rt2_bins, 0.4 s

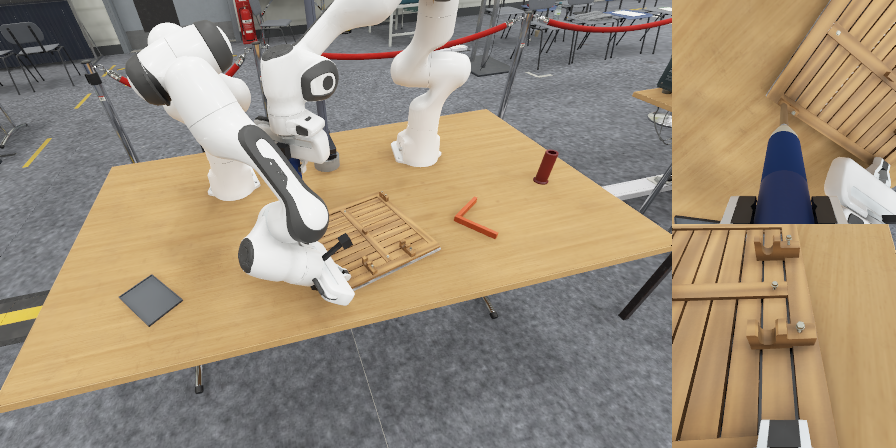R 590 -81 793, -15 76 -63, 98 21 1, 0. L 359 -151 995, 0 0 -100, 64 77 0, 33. Camera 1155 -205 1467, -74 14 -65, 23 97 -5

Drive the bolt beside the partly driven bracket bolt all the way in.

0 128 128 128 128 128 128 254 128 128 128 128 128 128 255
